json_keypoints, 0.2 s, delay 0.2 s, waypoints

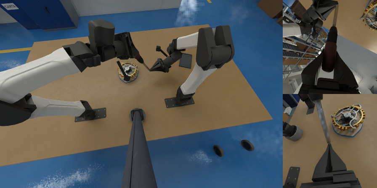R 276 -132 104, -18 78 -59, 98 15 -10, 1. L 276 -33 257, 64 -66 -39, 50 75 -43, 34. Camera -103 -9 621, 38 -6 -92, -15 -99 0
{"right": {"points": [297.5, -226.5, 174.8, 265.5, -134.0, 104.6, 286.6, -130.8, 102.5]}, "left": {"points": [198.6, 46.0, 303.9, 289.4, -12.8, 245.3, 262.1, -53.4, 268.9]}}

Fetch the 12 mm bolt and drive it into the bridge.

{"right": {"points": [298.0, -227.3, 177.7, 266.5, -133.8, 108.7, 286.2, -130.8, 106.6]}, "left": {"points": [198.1, 47.0, 305.9, 286.8, -15.5, 250.2, 264.6, -48.7, 269.8]}}
